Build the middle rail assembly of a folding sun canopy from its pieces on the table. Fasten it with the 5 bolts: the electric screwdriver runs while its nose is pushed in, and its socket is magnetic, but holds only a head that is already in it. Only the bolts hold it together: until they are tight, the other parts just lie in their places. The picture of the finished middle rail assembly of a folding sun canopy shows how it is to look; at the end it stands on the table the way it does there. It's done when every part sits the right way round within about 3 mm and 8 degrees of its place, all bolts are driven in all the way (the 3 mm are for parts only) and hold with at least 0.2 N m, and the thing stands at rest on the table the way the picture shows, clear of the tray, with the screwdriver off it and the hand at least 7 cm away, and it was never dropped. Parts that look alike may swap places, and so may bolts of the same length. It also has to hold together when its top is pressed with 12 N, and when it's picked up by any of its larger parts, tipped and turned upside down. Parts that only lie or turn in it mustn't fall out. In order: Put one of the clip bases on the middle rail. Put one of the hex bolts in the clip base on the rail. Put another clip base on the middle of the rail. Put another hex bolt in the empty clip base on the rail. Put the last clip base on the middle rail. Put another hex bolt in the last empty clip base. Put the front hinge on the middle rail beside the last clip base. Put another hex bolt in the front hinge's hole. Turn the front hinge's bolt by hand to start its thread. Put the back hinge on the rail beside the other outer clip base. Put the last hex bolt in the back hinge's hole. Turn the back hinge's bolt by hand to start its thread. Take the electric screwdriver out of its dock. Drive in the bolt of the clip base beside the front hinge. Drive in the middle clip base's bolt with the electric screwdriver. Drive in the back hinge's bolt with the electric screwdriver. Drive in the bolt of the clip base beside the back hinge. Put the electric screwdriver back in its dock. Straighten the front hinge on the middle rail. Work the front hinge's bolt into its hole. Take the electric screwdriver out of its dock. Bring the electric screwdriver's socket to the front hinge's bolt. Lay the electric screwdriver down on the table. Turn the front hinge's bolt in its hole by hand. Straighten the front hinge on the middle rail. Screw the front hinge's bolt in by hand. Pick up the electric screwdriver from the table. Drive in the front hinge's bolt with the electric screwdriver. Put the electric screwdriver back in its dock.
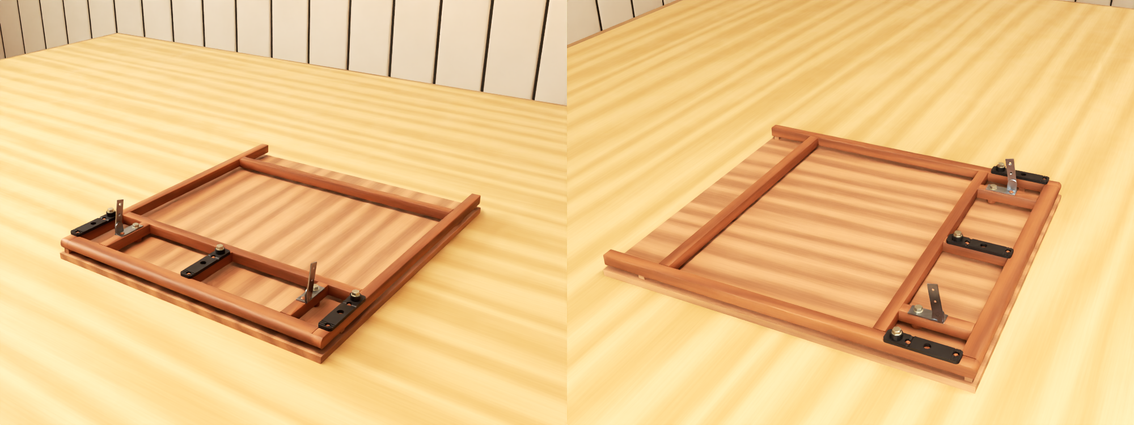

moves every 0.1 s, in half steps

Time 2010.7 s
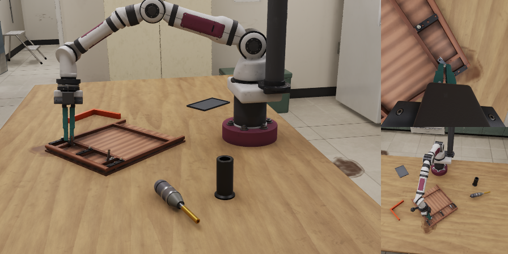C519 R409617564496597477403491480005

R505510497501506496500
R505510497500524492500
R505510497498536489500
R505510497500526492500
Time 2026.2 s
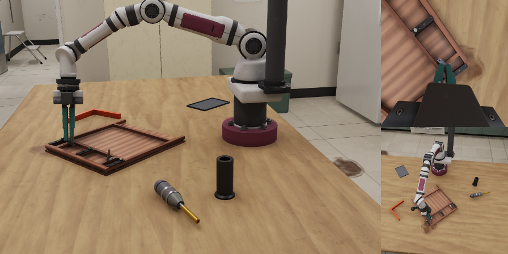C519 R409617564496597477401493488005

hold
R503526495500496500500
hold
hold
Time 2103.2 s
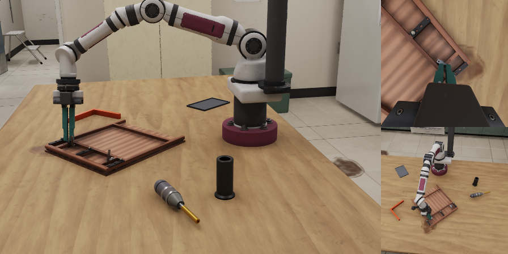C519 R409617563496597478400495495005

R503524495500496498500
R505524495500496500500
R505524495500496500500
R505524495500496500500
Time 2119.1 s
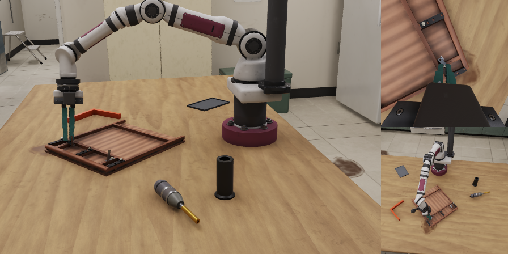C519 R409617563495597478406488467005

R505522495500496498500
R505522495500496498500
R505522495500494498500
hold
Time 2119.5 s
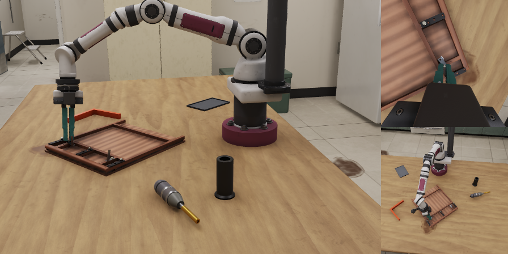C519 R409617563496597477407488465005

R505522495500496500500
R505522495500496500500
hold
R505522495502496498500
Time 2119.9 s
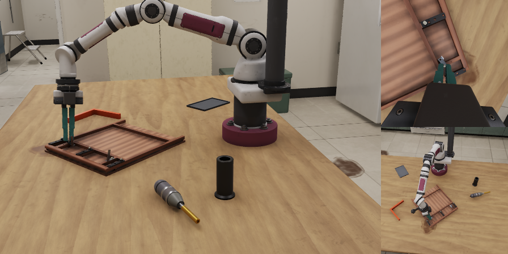C519 R409617563496597477407488464005

R505522495502494498500
hold
R505522495500496500500
R505522495500496500500
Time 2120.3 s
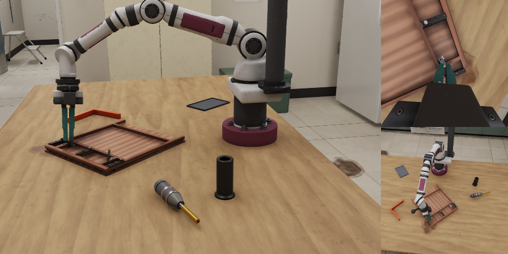C519 R409617563495597478408487463005

hold
R503522495500496498500
R503522497500494498500
hold
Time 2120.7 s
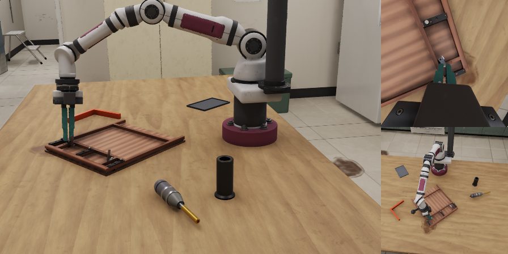C519 R409617563496597477409488461005

R505522497502496500500
R505522495502496500500
R505522497500496500500
R505522497500496500500
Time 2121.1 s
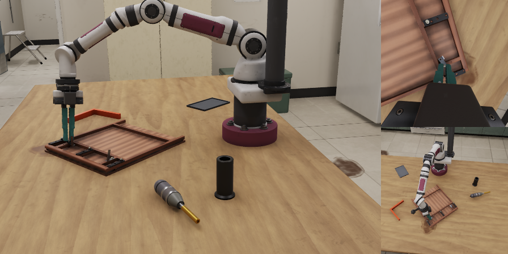C519 R409617563496597477410486459005

hold
R505522497502496498500
R505522497502494498500
hold
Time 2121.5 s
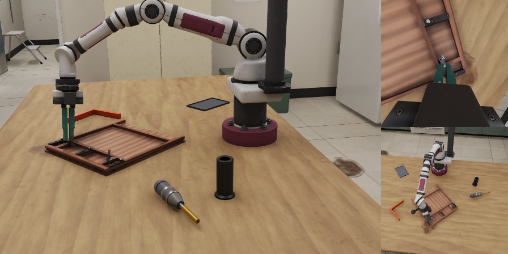C519 R409617563496597477410486458005

R505522497500496500500
R505522497500496500500
hold
R505522497502496498500
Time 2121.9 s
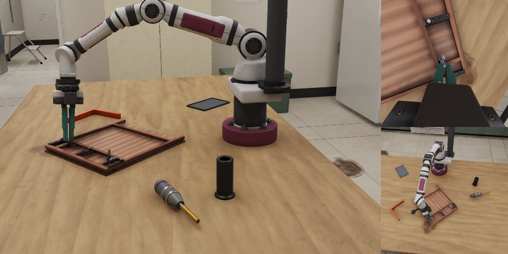C519 R409617563496597477411486457005

R505522497502494498500
hold
hold
R505522495500496500500
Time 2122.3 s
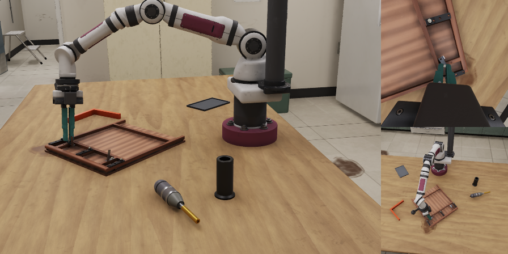C519 R409617563496597477412486455005

hold
R505522495502496500500
R505522497502496498500
R505522497500494498500
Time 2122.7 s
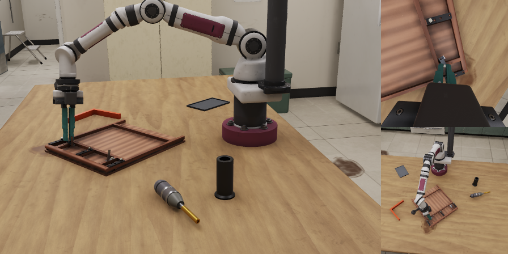C519 R409617563496597478413485453005

hold
hold
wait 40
R505522497502500498509
R505518497
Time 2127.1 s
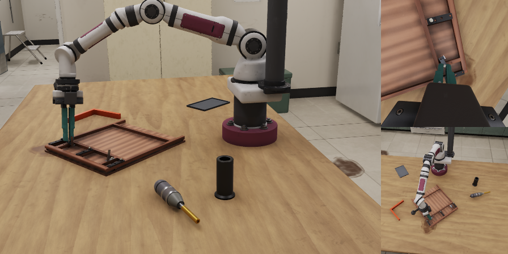C519 R409617563496597477413485452005

R506512499
R506510499501512496500
R506510499500532490500
R506510499499546485500
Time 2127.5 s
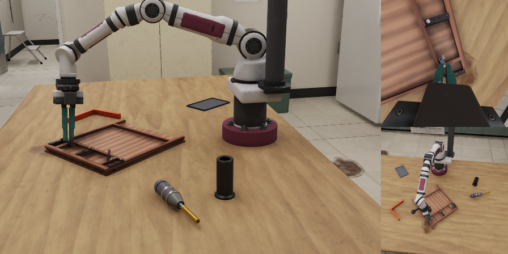C519 R409617563496597478409487461006

R506510499497552485500
R504510499498540489500
R504510499499520494500
hold
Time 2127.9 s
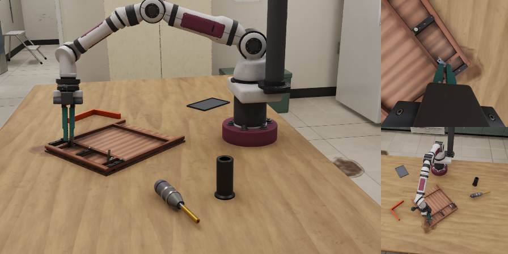C519 R409617563496597477401493487005

hold
hold
R504508499500500498490
hold
hold
